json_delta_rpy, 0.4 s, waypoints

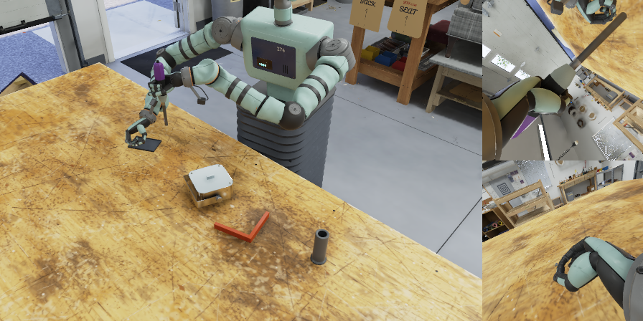R 580 -279 107, 58 66 -47, 68 -72 -16, 0, tips 15 33 90, 16 44 91, 6 36 59. L 592 -165 367, 98 -17 -9, 18 98 7, 0, tips 30 -55 86, 17 -30 60, 5 -29 59. Base. Camera 1424 748 1026, -65 -45 -61, -56 83 0

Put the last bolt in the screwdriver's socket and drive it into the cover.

{"right": {"position": {"x": -7.5, "y": 60.3, "z": 13.9}, "rotation": {"roll": 16.7, "pitch": -19.7, "yaw": 8.6}, "thumb": {"thumb_x": 0.1, "thumb_y": 1.2, "thumb_z": -0.6}, "index": {"index_x": -0.1, "index_y": -1.3, "index_z": -0.7}, "middle": {"middle_x": -0.1, "middle_y": 0.0, "middle_z": 0.8}}, "left": {"position": {"x": -0.8, "y": 0.3, "z": 0.5}, "rotation": {"roll": 0.0, "pitch": 0.3, "yaw": -0.1}, "thumb": {"thumb_x": -1.3, "thumb_y": -7.3, "thumb_z": -4.5}, "index": {"index_x": 1.0, "index_y": -9.1, "index_z": -16.8}, "middle": {"middle_x": 0.3, "middle_y": -9.9, "middle_z": -11.1}}, "base": {"forward": 0.0, "left": 0.2, "turn_left": 0.0}}
